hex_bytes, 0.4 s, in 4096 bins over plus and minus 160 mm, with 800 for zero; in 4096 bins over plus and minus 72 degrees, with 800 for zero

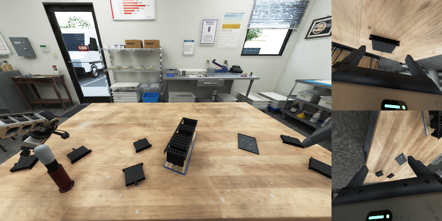R 348 184 137, 10 91 41, -61 -27 75, 110. L -630 416 372, -57 80 -18, 30 0 -96, 110. Base. Camera 478, 0 45 89, 100 0 0

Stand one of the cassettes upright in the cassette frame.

80080080080080080000086E7A68B18008008000A0800800800
